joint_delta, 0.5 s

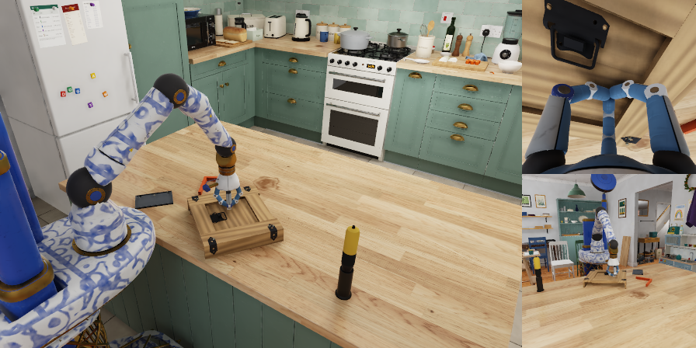R joints 17 46 10 101 -13 34 -42, 526 -75 45, 0 0 -100, 73 69 0, 1, tips 0 -7 131, 8 4 133, -8 4 132. Torso joints 533. Base. Camera -386 -884 868, 71 51 -49, 58 -81 0

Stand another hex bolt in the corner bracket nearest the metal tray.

R503486504501503513497499t500502499i494497496m506498496 B500500500
